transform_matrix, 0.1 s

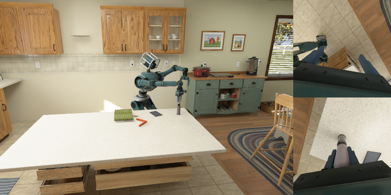R 596 -201 926, 0 0 -100, -8 -100 0, 33. L 427 310 1007, -1 0 -100, 99 -14 -1, 110. Base. Camera 1452 -2061 1568, -55 78 -29, 82 58 0
right matrix: 0.997 -0.083 0.002 0.596 -0.083 -0.997 -0.003 -0.201 0.002 0.003 -1.000 0.926; gripper: 0.033
left matrix: 0.137 0.991 -0.006 0.427 0.991 -0.137 -0.005 0.310 -0.006 -0.005 -1.000 1.007; gripper: 0.110
base: 0.000 0.000 0.000

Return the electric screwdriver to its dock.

right matrix: 0.996 -0.084 0.002 0.596 -0.084 -0.996 -0.003 -0.201 0.002 0.003 -1.000 0.927; gripper: 0.001
